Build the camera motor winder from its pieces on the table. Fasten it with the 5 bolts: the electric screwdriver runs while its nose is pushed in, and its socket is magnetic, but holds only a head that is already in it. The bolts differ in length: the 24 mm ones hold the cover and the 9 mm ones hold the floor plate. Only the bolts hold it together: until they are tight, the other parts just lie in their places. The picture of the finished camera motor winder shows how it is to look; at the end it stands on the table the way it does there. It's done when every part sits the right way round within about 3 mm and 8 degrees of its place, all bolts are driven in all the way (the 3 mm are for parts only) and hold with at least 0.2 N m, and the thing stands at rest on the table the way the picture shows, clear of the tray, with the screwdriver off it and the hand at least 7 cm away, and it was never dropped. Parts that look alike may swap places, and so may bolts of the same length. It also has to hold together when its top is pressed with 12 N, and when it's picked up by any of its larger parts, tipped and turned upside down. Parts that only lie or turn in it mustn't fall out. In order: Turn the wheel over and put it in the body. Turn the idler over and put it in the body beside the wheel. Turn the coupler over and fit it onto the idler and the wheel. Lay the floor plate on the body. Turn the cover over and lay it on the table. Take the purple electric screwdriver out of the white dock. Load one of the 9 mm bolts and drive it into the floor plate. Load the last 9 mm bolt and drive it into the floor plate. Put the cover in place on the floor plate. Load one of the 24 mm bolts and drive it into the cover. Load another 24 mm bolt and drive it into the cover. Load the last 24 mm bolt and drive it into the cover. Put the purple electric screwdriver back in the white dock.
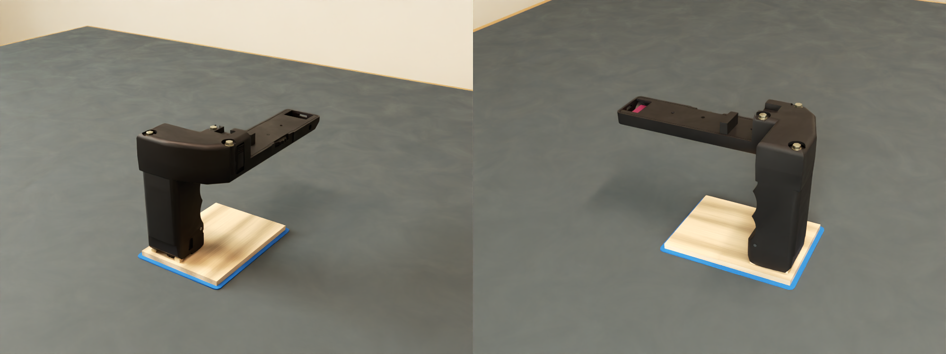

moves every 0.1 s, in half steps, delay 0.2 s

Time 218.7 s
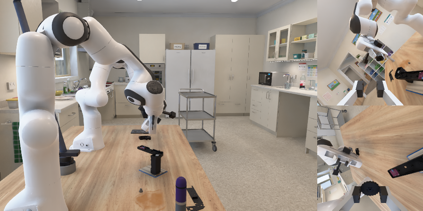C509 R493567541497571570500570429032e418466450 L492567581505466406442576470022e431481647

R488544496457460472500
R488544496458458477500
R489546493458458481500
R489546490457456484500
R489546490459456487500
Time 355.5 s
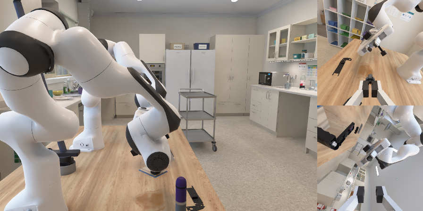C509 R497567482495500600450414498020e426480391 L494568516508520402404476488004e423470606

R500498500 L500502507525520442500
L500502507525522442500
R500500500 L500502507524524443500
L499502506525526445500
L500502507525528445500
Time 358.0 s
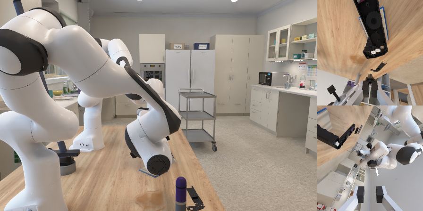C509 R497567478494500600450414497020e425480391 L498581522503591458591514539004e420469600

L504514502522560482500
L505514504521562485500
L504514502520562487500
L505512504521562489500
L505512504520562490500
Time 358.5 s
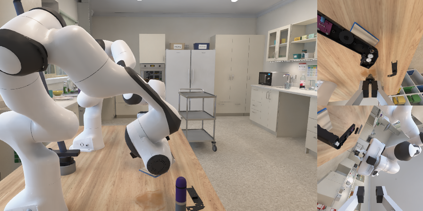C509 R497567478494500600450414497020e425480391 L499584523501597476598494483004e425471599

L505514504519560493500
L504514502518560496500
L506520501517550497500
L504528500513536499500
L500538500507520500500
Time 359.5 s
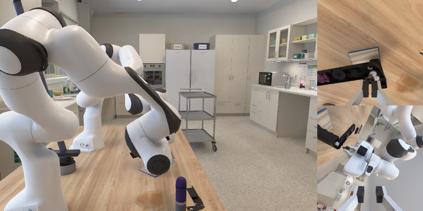C509 R497567478494500600450414497020e425480391 L501597524500600501557501418004e436479596

hold
hold
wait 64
L500502500
L500506500
L499508498
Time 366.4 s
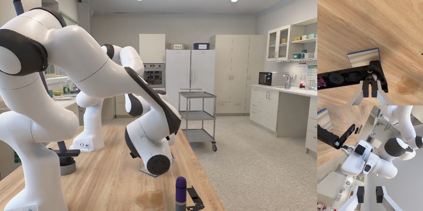C509 R497567478494500600450414497020e425480391 L501599524500600500557500418004e437480596

L499510498500498500500
L500508500
L498506501
L500504500499500498500
L500506500
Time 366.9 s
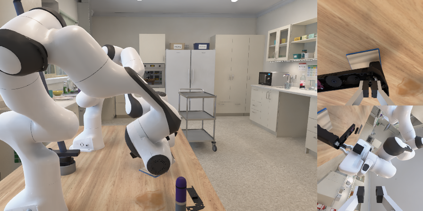C509 R497567478494500600450414497020e425480391 L501601524500600500558500419004e438480595

hold
L498502501
L500504500
L500506500
L501504502
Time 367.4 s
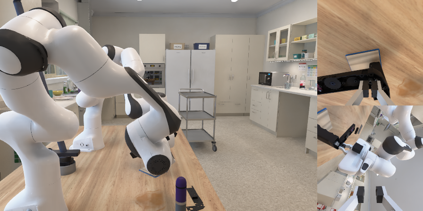C509 R497567478494500600450414497020e425480391 L501602524501600500558500419004e439481595

hold
hold
hold
hold
hold
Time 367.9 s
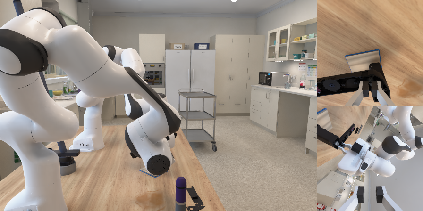C509 R497567478494500600450414497020e425480391 L501603524501600500558499419004e439481595

hold
hold
hold
hold
hold
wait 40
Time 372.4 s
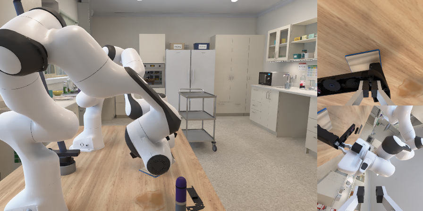C509 R497567478494500600450414497020e425480391 L501603524501600500558500419004e439481595

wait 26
L500500500500498500500
L500500500500496500500
L500502500
hold
L501502497500504500500
hold
L499502498
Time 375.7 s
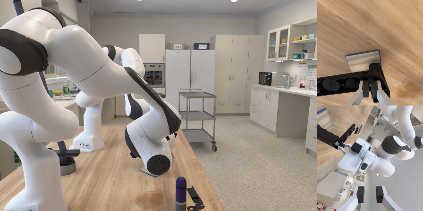C509 R497567478494500600450414497020e425480391 L501603524501600500559499420004e439481595

hold
hold
hold
hold
hold
hold
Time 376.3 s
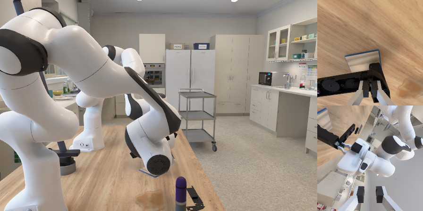C509 R497567478494500600450414497020e425480391 L501603524501600500558500419004e439481595

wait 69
L500500500
L500498500500498500500
L501496502
L501498502500502500500
L501502502500504500500
L500504500
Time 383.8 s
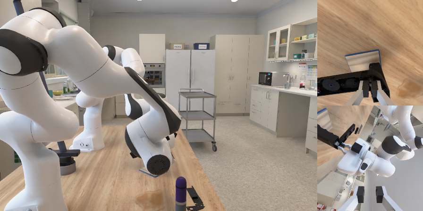C509 R497567478494500600450414497020e425480391 L501603524501600500559500419004e439481595

L502504499500502500500
L502502499500504500500
L499502498500504500500
hold
hold
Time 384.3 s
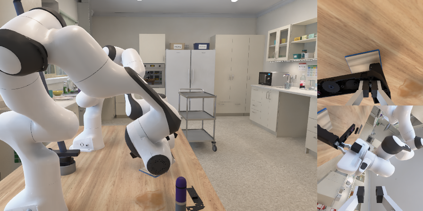C509 R497567478494500600450414497020e425480391 L501603524500600500556500417004e440481595

hold
hold
hold
hold
hold
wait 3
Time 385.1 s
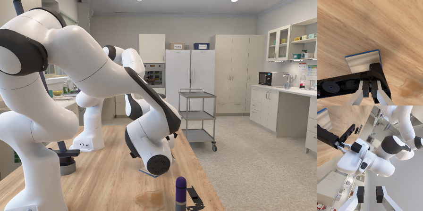C509 R497567478494500600450414497020e425480391 L501603524501600500555500417004e440481595

hold
hold
hold
hold
hold
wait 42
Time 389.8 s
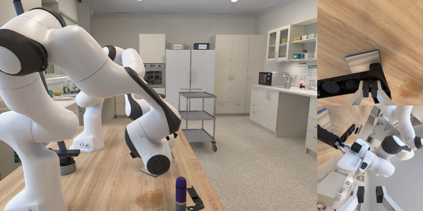C509 R497567478494500600450414497020e425480391 L501603524500600500555500417004e440481595

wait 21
L500500500500500500514
L500500500500500500505
hold
hold
hold
hold
hold
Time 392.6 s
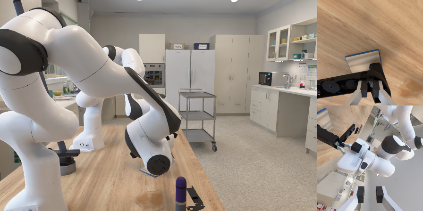C509 R497567478494500600450414497020e425480391 L501603524501600500555500417009e439481595

hold
L500496500
L500490500
L501482502
L501476502
L501470502
L500474500
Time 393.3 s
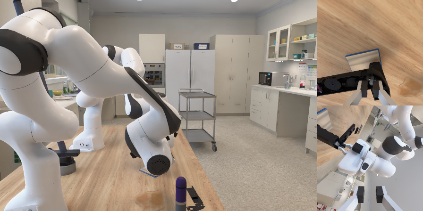C509 R497567478494500600450414497020e425480391 L501601524500600500556500417009e438481595

L500482500
L497492499
hold
L500500500
hold
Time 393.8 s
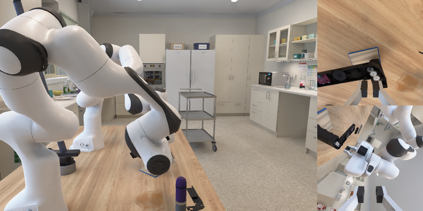C509 R497567478494500600450414497020e425480391 L501596524501600500556500417009e435478597

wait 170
R502500499499500498500 L500498500
R506506499495500491500 L500494500
R511512495490500480500 L502488499500498500500
R517522494482498464500e505496509 L500474500500492500500
R525528491474494450500 L499460503500482500500
R530532491470490443500 L497454514500466500500
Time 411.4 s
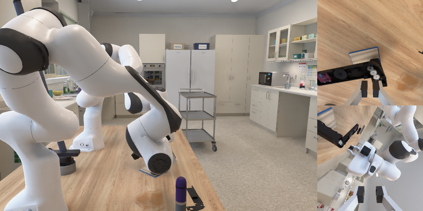C509 R498568478495504600444417500020e425479392 L501595524500600500556500417009e435478597

R531534490468488440500 L493460530500450500540
R530534488468484440500 L486476558500444500540
R532534487468480440500e513494520 L481498584500442500540
R532534487467476443500 L478512598498440501539
R530536488466472445500 L474516598499440503500
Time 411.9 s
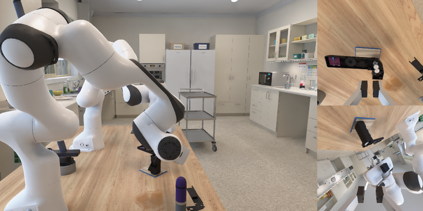C509 R505576475494532594409458509020e428477397 L499585531501600500581499441013e425472599

R530536488465468447500 L476518602501440502500
R529536487466466448500 L476518602501440502500
R529534487467464450500 L477518603501440502500
R529534487466460453500 L478518602501442502500
R530534488467458457500 L477520603500442500500
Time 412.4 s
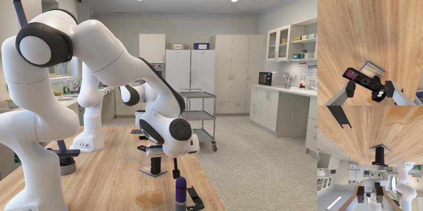C509 R514586472495561579401510486020e433476403 L493589558500600499600500495052e412466604

R532534487466456460500 L476518602500442500500
R533534485465452463500 L472518604501440502500
R531534486465450465500 L473520606501440502500
R531534486464448468500 L472520607503440501500
R530534484463446471500 L472518607503440501500
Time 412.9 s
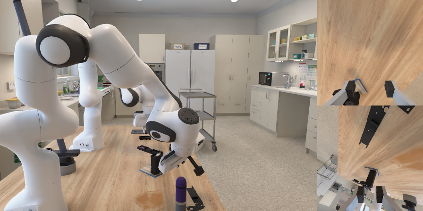C509 R522595468496583555427535442020e440477410 L486594585500600499587500549052e404464608

R530532484464444475500 L473518606501442502500
R528534485464444480500 L475518605500442500500
R529536487465442484500e534520524 L475518605500440500500
R529536487467444488500 L476518606501440502500
R523540488471452492500 L476520606501440502500
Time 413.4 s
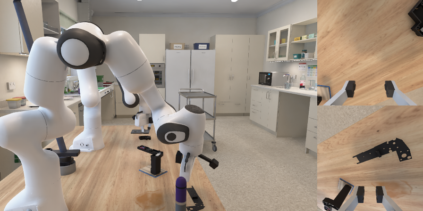C509 R531603464498597525476523406020e448480418 L479599613500600499548501588052e401463611

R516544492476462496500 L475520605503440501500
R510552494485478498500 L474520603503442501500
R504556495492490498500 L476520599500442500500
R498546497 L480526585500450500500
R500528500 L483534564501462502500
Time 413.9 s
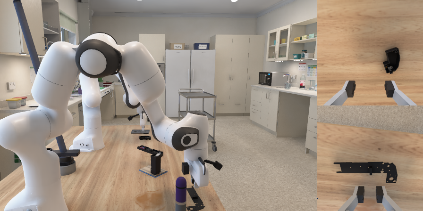C509 R537614462500600501517501401020e458487423 L472604641500600500493500600052e405464618

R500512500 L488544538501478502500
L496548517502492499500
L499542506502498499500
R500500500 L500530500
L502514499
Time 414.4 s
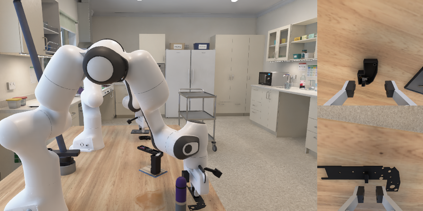C509 R537621461500600499518499402020e461491424 L468614656500600499463501593052e416468628

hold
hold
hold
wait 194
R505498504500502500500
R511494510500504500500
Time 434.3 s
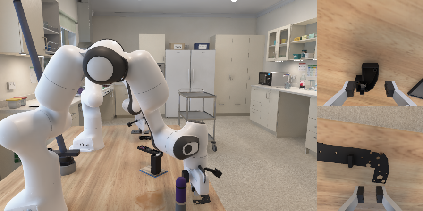C509 R537621461500600499518499402020e461491424 L468618656500600500463500593052e421470630

R520490521500508500500
R528490527500512500500
R532498532500514500500
R533506531500514500500
R526510526500512500500
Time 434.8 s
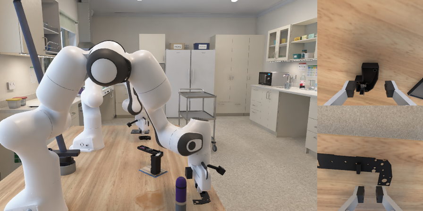C509 R542620466500600500510500401020e463492426 L468618656500600500463500593052e421470630

R518508517502508499500
R510504508
hold
hold
hold
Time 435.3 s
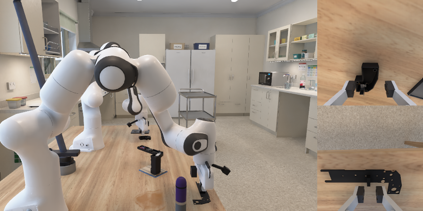C509 R547621471500600500503500400020e466496429 L468618656500600500463500593052e421470630

R500500500
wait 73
R500504500
R498510501
R498518504 Le497500507
R498522504
R499522503
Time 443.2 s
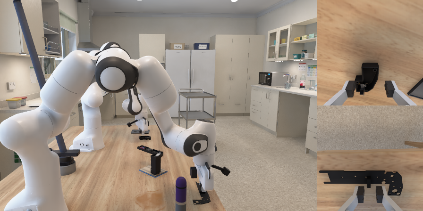C509 R546623471500600500503500400020e467497429 L468618656500600500463500593052e421470630

R500518500
R500512500
R500506500
hold
R500500500
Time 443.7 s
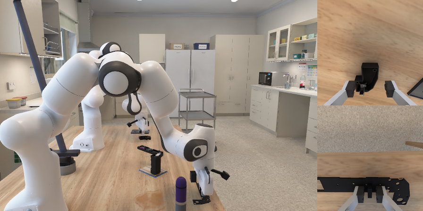C509 R546627472500600500503500400020e469500430 L468618656500600500463500593052e420470631

R500500500500500500492
hold
hold
R500500500500500500495
hold
R500500500500500500497
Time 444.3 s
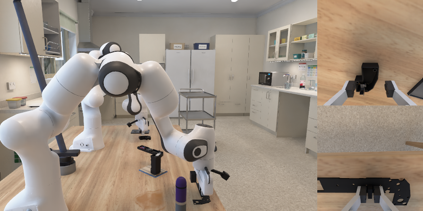C509 R546627472500600500503500400012e469500430 L468618656500600500463500593052e420470631

hold
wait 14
R500496500
R500488500
R500472500
R500454500
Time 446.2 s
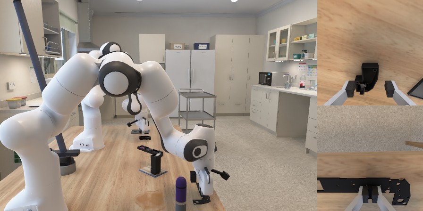C509 R546627472500600500503500400005e469500430 L468618656500600500463500593052e420470631

R497440507500498500500e476466491
R491432515500492500500
R480424521499488503500
R476414529499484503500
R471408532500480500500
